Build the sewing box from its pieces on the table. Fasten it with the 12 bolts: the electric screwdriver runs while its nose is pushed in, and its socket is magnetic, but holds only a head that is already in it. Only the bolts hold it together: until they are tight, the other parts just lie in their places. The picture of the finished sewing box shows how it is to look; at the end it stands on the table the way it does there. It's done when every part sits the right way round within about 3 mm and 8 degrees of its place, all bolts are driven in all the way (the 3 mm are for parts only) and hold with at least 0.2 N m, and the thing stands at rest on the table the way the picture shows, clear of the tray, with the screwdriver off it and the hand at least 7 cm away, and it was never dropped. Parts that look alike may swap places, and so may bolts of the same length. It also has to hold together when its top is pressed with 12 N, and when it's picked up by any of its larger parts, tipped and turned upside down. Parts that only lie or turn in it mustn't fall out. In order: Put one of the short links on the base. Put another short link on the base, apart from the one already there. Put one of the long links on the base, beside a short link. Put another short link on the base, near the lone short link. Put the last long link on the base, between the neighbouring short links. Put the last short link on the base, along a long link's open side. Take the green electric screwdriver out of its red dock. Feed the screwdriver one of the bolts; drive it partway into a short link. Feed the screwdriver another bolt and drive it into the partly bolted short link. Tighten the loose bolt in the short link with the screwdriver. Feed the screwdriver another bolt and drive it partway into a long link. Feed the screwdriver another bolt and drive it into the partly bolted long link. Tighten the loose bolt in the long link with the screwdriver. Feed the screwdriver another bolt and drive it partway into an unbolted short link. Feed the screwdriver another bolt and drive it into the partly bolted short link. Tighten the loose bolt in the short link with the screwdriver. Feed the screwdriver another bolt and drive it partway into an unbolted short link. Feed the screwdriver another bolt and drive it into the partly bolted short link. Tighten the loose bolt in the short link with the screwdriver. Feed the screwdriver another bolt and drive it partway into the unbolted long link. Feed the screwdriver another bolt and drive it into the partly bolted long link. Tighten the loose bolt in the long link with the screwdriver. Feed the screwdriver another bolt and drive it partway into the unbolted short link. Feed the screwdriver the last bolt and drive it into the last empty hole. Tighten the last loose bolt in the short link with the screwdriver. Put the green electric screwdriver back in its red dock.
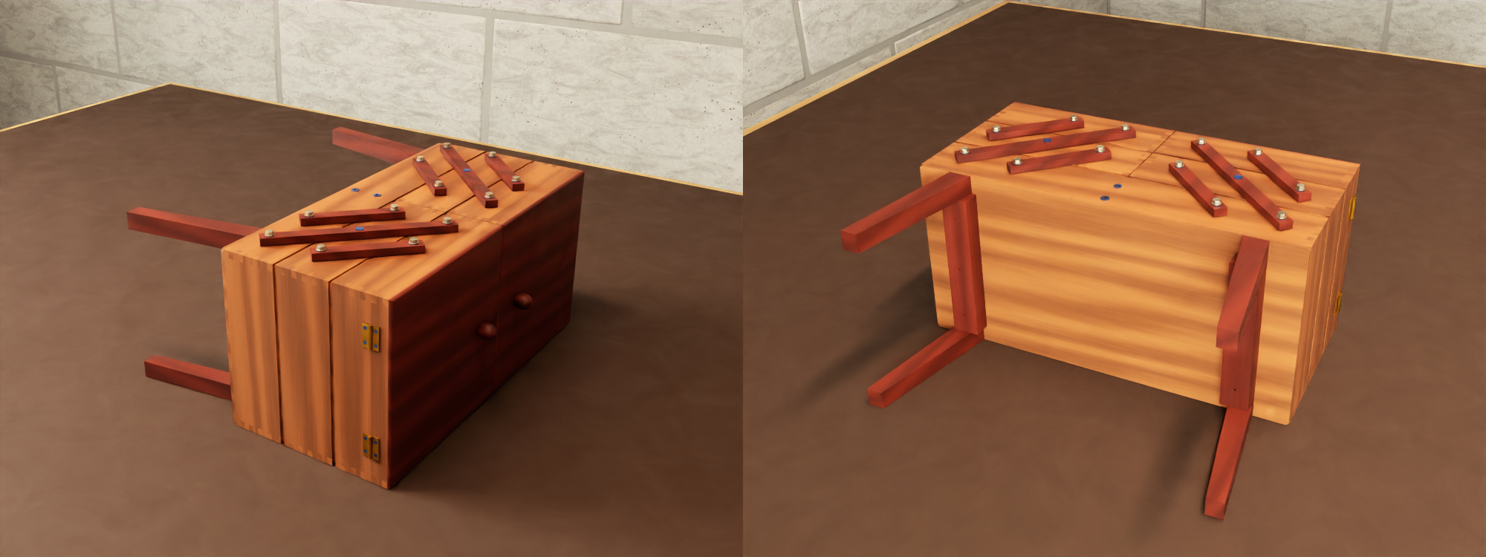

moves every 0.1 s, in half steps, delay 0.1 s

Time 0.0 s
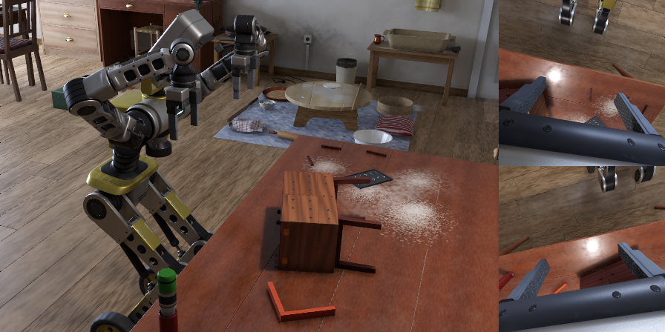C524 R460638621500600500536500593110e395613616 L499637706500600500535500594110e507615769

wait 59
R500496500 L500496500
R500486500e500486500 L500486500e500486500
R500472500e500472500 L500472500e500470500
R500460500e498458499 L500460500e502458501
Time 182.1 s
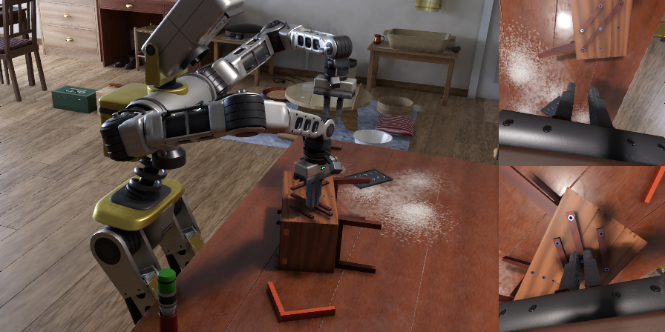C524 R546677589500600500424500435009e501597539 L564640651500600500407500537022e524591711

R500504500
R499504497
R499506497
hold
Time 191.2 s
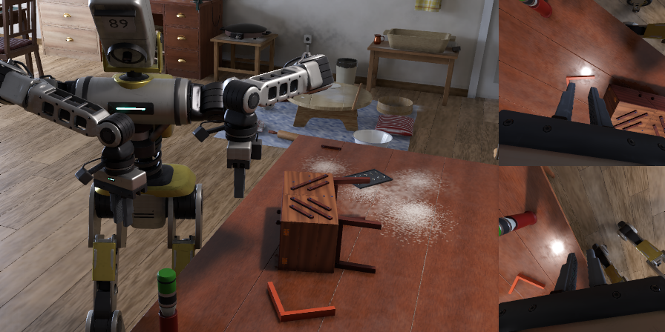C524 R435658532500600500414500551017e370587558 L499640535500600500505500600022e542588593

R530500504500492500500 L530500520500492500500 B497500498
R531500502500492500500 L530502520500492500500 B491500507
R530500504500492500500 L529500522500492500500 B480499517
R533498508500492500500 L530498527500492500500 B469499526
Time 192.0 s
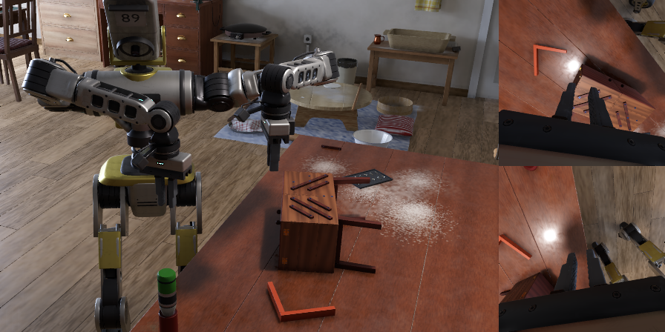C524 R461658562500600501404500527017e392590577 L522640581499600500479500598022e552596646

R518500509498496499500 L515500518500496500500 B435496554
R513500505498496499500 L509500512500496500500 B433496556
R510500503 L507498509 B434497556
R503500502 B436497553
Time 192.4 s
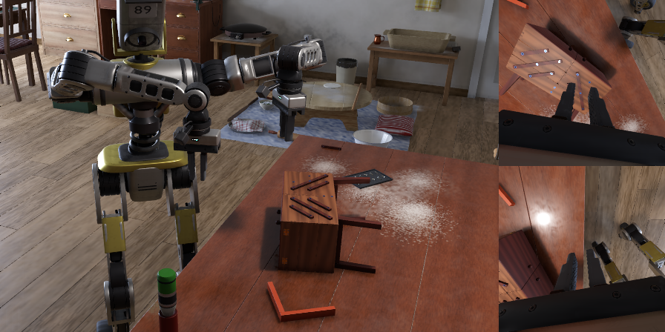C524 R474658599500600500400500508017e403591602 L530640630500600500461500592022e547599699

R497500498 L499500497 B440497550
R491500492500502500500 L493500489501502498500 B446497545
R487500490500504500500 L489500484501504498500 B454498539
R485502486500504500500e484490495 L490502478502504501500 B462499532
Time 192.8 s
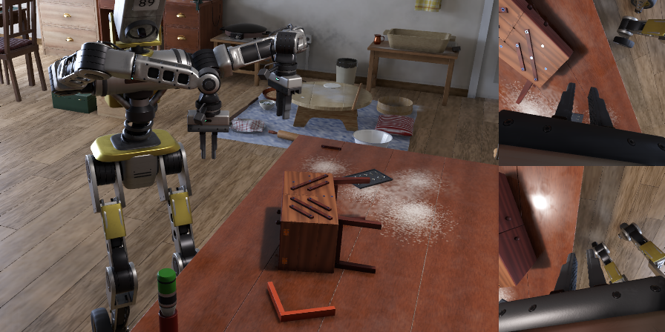C524 R476658629500600500400500496017e405590622 L527640666500600500450500586022e536598737

R482502483500506500500 L490502473502506501500 B472500524
R478500482502508501500 L488500470500508500500 B483500514
R476502478502508501500 L487500464500508500500e494476471 B495500506
R479502481500506500500 L487502467500506500500 B507500508
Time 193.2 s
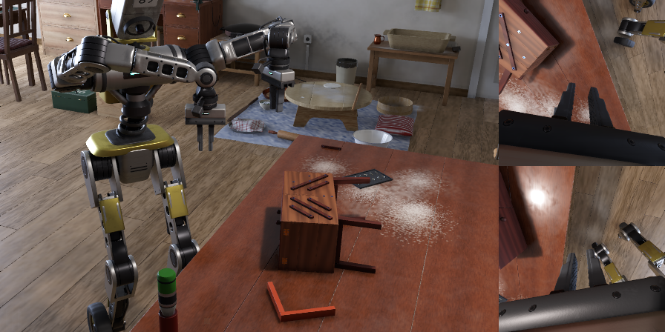C524 R472658636500600500400500496017e402589627 L523640674500600500450500586022e530594745

R493502491500502500500 L497502486500502500500 B519500518
R512500507502496501500 L508502514500496500500 B530501531
R524502519502492501500 L514502532500492500500 B540502543
R528502524500490500500 L514502539500490500500 B549503553
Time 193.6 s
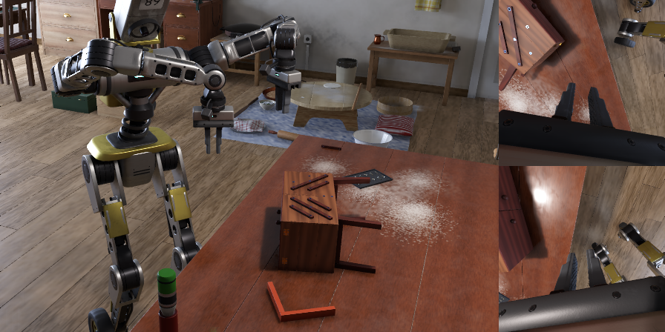C524 R486658633500600500401500486017e417589618 L533640675500600500441500581022e534594747

R524502522500490500500 L510500538502490501500 B557503561
R519500518500492500500 L506500534502492501500 B562503566
R513500517500494500500 L505500524500494500500 B565504569
R508500514500496500500 L501502517500496500500 B566504569
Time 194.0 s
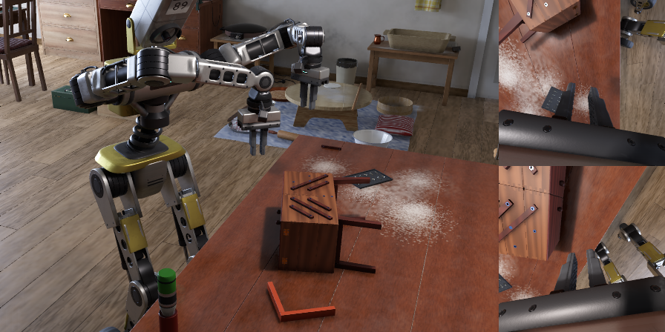C524 R519658633500600500408500461017e454590604 L554640686500600500423500563022e539599755

R505500508 L501500510 B564504567
L500500500 B559504563
R498500496500502500500 L500498493500502500500 B553503557
R494500490500504500500 L502500485500504500500 B545502548
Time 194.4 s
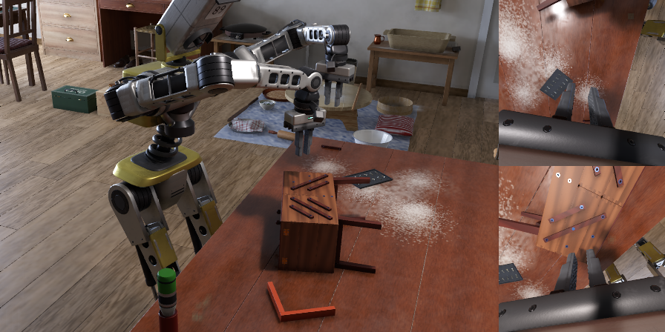C524 R548658635499600500417499444017e490590594 L573640693500600500412500547022e545599758

R492500479501506498500 L505500475500506500500 B535501537
R489498472501508498500 L506500466500508500500 B524501526
R486498468500510500500 L505498461500510500500 B512501514
R484498467500510500500 L506498459500510500500
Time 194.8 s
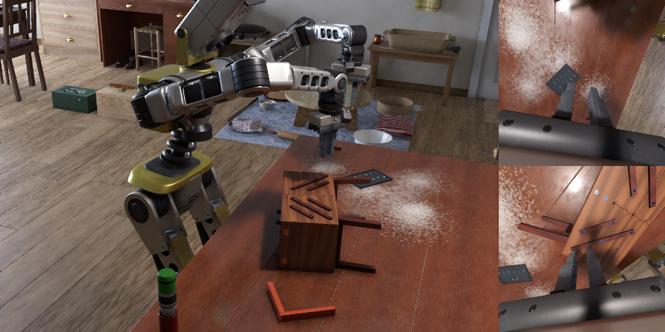C524 R560658632499600501419500442017e504589587 L583640691499600500411499545022e550595755

R486498468498510499500 L505498461500510500500
R489498475498508499500 L502498469498508499500e510480476
R495500485 L503500483
hold
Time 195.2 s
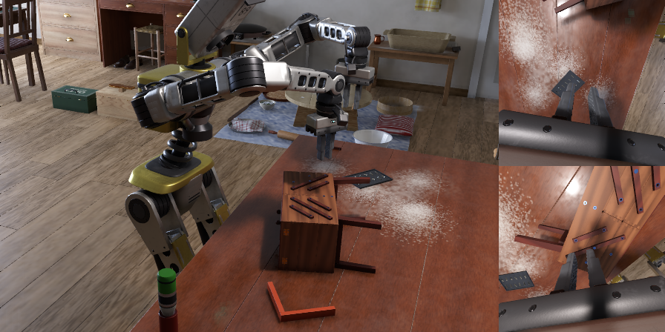C524 R557658627500600500416500446017e501588583 L583640685500600500413500550022e552591750

hold
L500500500
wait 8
R495498492 L500506507500496500500
R488496481 L500516519500488500508
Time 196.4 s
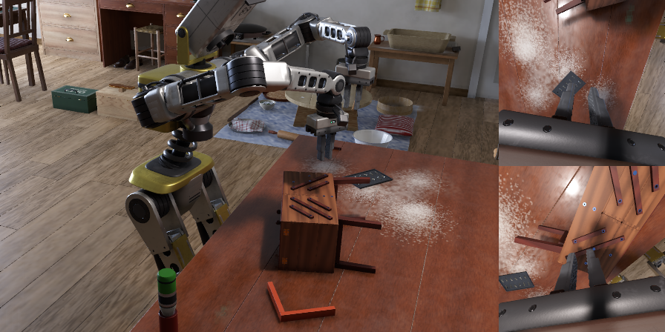C524 R557658626500600500416500446017e501588582 L583640685500600500413500549022e552592750

R475492460 L497532536500476500500
R460488439 L492546553500464500500
R447484424 L491556567500456500500e475566557
R440480418 L494560573500454500500
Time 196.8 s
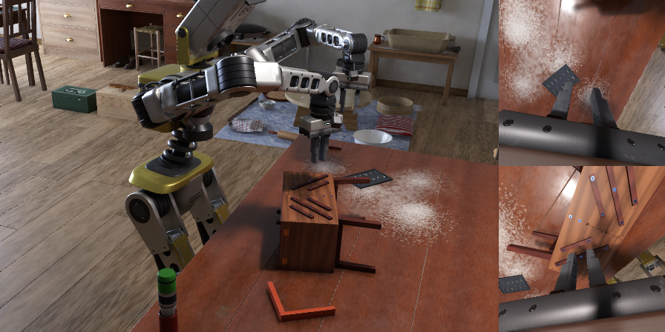C524 R549656614500600500416500446017e493585571 L582649696500600500403500526030e549601760

R440478418 L496560577500452500500
R441478419 L495560579500452500500
R445478421 L492560577500452500500
R446478419 L490560575502452501500
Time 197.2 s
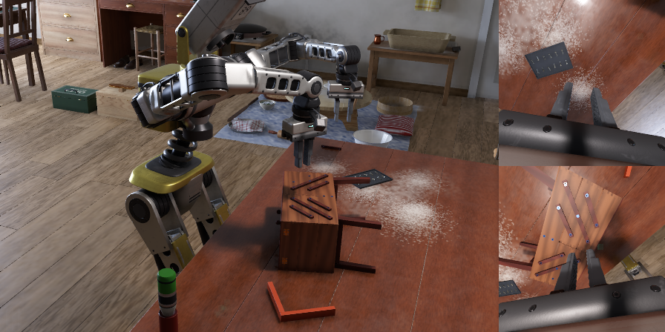C524 R536651597500600500416501446017e476583558 L581663712500600499400500490030e538617771

R444482418 L492560577502452501500
R444484418 L492560579500452500500e438550530
R446484419e421510469 L496560581501452498500
R448482420 L500558582503452499500
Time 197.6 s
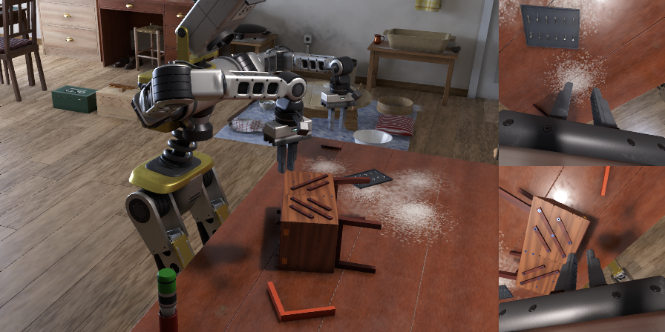C524 R525647579500600500416500446017e459585549 L579676729500600499410500456030e525628777

R443482420 L500558579500452500500
R441480419 L497560580500452500500
R442480421 L495560579500452500500e451528508
R446484423 L493560578502452501500
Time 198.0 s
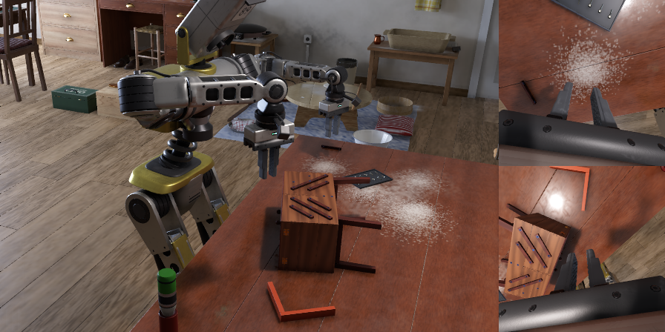C524 R512643561500600500416500446017e442590544 L578689746500600499432499427030e514635780

R460490439 L494560576501454498500
R473494459 L495560571501456498500e468518502
R487496478 L497548556500464500500
R495498492 L498532538500476500500
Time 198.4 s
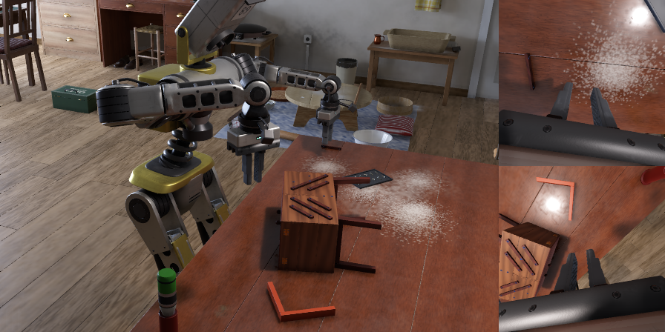C524 R506641552500600500416500446017e435594543 L577701761500600499459499409030e508638780

L499516521500488500500
R500500500
hold
hold
hold
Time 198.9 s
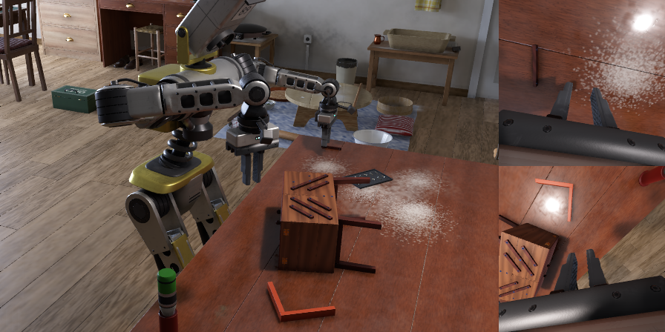C524 R506641551500600500416500446017e435594543 L577703764500600499464499407030e507638780

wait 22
L503502507
L505504515500498500500
L512508530e505504499
L519514546502498501500
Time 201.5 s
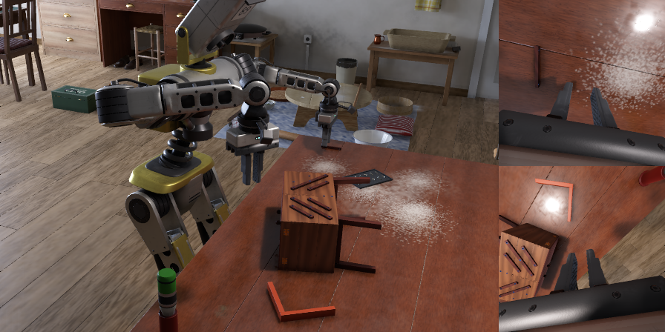C524 R506641551500600500416500446017e435594543 L578703766500600499464499407030e508638780

L525520557502498501500
L529522561501496498500e524498495
L527520560
L526518558500498500506
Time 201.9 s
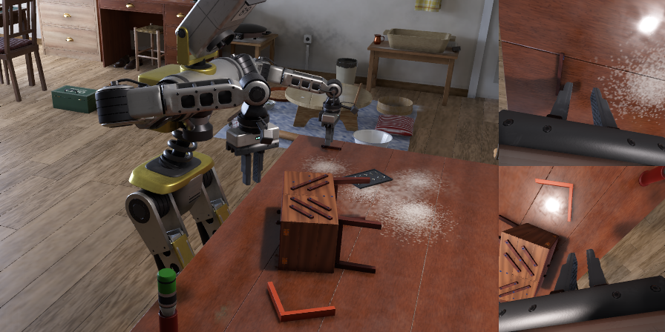C524 R506641551500600500416500446017e435594543 L583708778500600500467500406030e513638779

L520516545500498500500
L513510529
L505504515
L502502504
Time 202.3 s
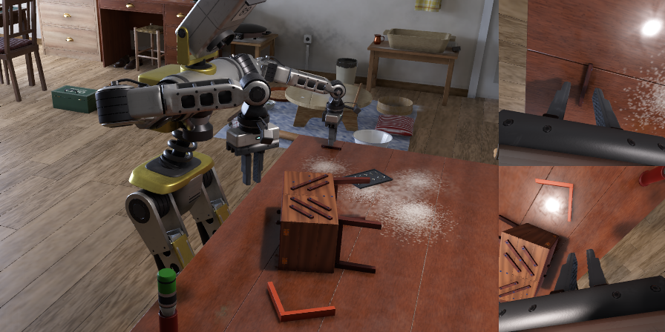C524 R506641551500600500416500446017e435594543 L587711787500600499467499405036e518636779

hold
L500500500
hold
hold
hold
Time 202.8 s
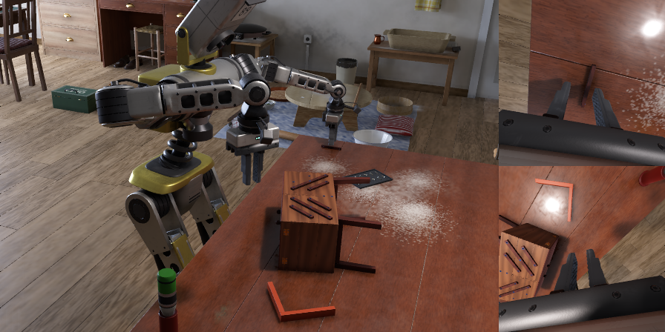C524 R506641551500600500416500446017e435594543 L587711787500600500467500405036e518636779

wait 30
L500504500
L498508499502498501500e499508497
L500514500
L500518500500498500500
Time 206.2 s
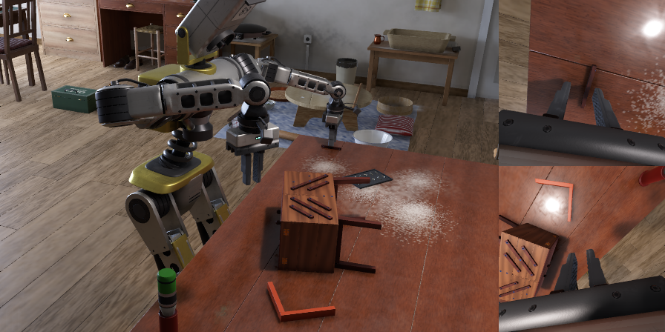C524 R506641551500600500416500446017e435594543 L587712787500600500468500405036e518637778

L501516503
L502508504
L505502508
L506498513
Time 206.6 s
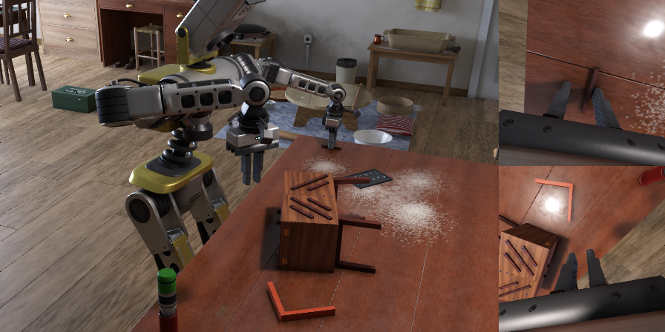C524 R506641551500600500416500446017e435594543 L587715788500600500469500405036e519637778

L504498516
L504496516
L505494515
L503494514
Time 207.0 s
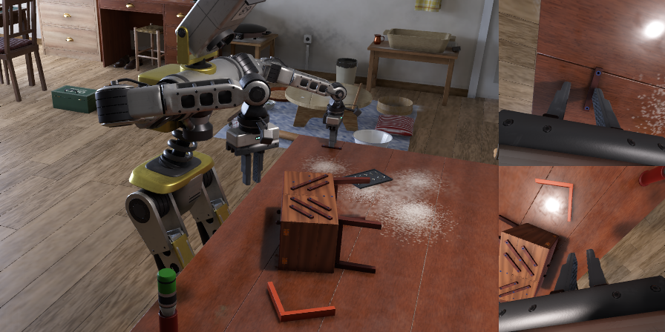C524 R506641551500600500416500446017e435594543 L588714791500600500469500405036e521636777

L502494513
L501494510
L495498504
L483500497
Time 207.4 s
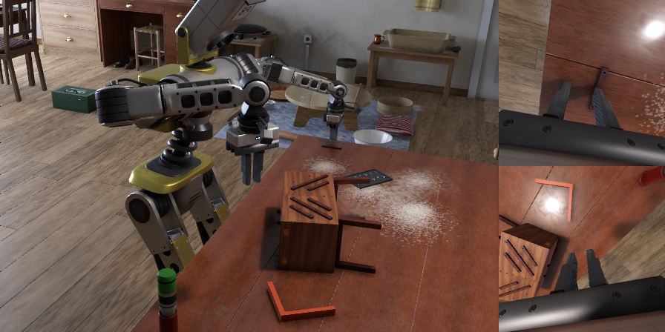C524 R506641551500600500416500446017e435594543 L588713793500600500469500405036e521636778

L474502494
L473504491
L477508491
L487510495
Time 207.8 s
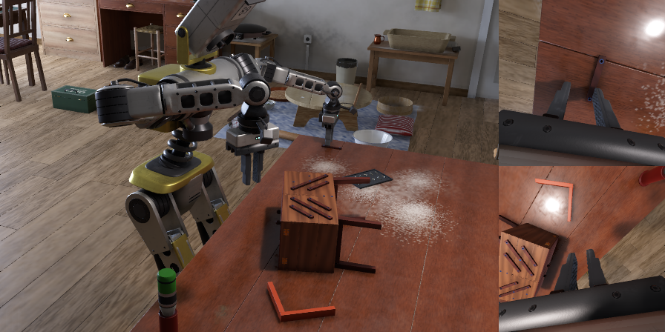C524 R506641551500600500416500446017e435594543 L583714791500600500469500405036e515637779

L495510497e494510499
L498506499
hold
hold
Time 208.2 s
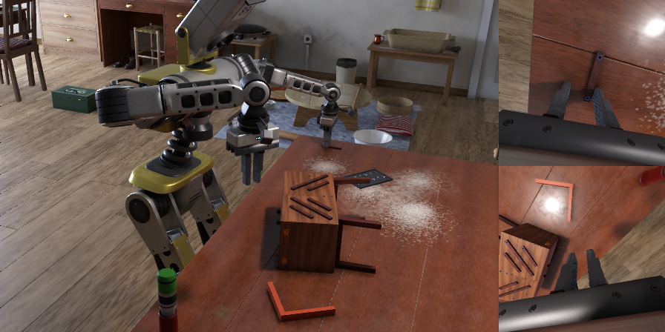C524 R506641551500600500416500446017e435594543 L582715791500600500469500405036e514639779

L500502500500500500464
hold
L500500500
hold
hold
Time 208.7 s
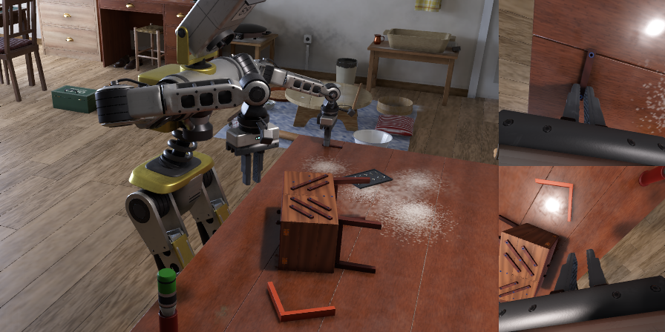C524 R506641551500600500416500446017e435594543 L582715791500600500469500405009e514638779

hold
hold
hold
hold
hold
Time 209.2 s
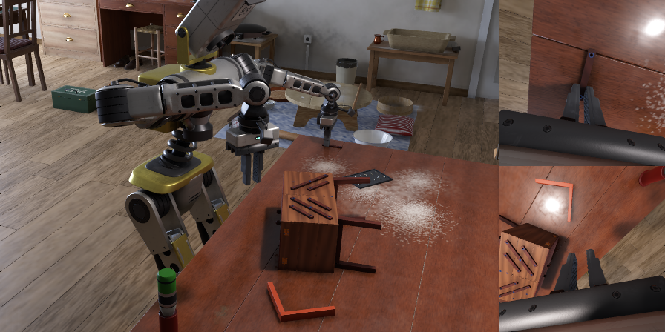C524 R506641551500600500416500446017e435594543 L582715791500600500469500405009e514639779

hold
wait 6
L500494500
L499486495500502500500
L494476478500508500500
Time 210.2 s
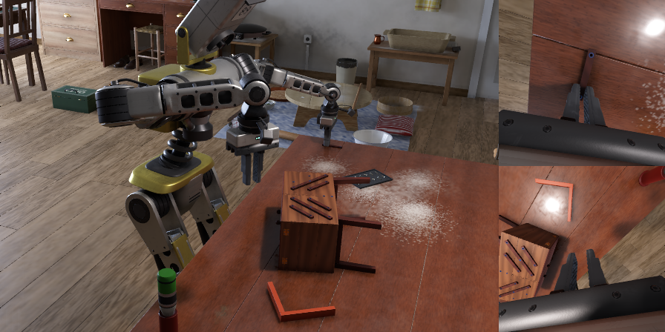C524 R506641551500600500416500446017e435594543 L582714791500600500469500405008e514638779

L491470457500516500500
L482466436500526500500e473500507
Re499494502 L478466419499534502500
L476466411499536502500
